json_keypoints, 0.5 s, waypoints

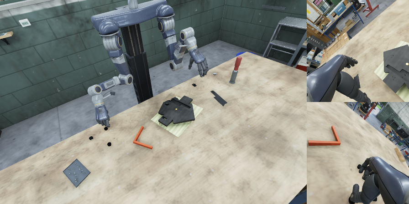R 337 -456 86, 0 0 -100, 97 -25 0, 20, tips 17 23 106, 17 72 107, 6 43 75, -9 40 66, -21 39 59. L 451 177 279, 0 0 -100, -100 0 0, 96, tips 15 12 123, 21 -106 124, 4 -106 125, -13 -107 122, -28 -104 102. Base. Camera 1070 -433 829, -67 30 -68, 50 86 -12
{"right": {"points": [337.1, -456.3, 206.0, 318.0, -450.7, 86.0, 356.7, -460.6, 86.1], "thumb": [16.5, 22.5, 106.3], "index": [16.7, 71.6, 107.1], "middle": [5.9, 43.5, 74.6], "ring": [-9.5, 40.2, 65.9], "little": [-21.1, 38.8, 59.1]}, "left": {"points": [450.5, 177.0, 399.1, 392.6, 177.4, 279.1, 508.6, 177.6, 279.2], "thumb": [15.0, 12.0, 123.1], "index": [21.1, -105.7, 124.2], "middle": [4.0, -106.2, 125.3], "ring": [-12.6, -106.9, 121.5], "little": [-28.2, -104.4, 102.2]}, "base": [0.0, 0.0, 0.000]}

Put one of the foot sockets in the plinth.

{"right": {"points": [289.8, -496.4, 148.8, 271.0, -490.2, 28.7, 309.4, -502.3, 28.9], "thumb": [16.4, 22.3, 106.3], "index": [16.3, 71.7, 107.1], "middle": [5.9, 43.5, 74.7], "ring": [-9.6, 40.3, 65.9], "little": [-20.8, 38.8, 59.2]}, "left": {"points": [450.4, 176.9, 398.8, 392.6, 177.2, 278.7, 508.6, 177.5, 278.9]}}
